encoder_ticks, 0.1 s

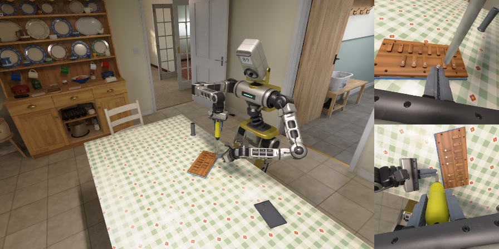R joints 95 11 -85 94 -85 95 53, 396 25 297, 1 0 -100, 52 -86 0, 32. L joints 22 43 -54 106 -99 33 -46, 396 39 89, 26 -82 -51, -95 -31 2, 2. Torso joints 453. Base. Camera 1137 885 936, -46 -76 -47, -84 54 -5
3133,2170,1079,3119,1085,3130,2651,32,2296,2543,1434,3252,927,2420,1528,2,453,0,0,2048

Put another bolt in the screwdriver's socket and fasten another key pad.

3134,2170,1079,3120,1086,3130,2652,0,2296,2543,1434,3252,926,2419,1529,0,453,0,0,2048
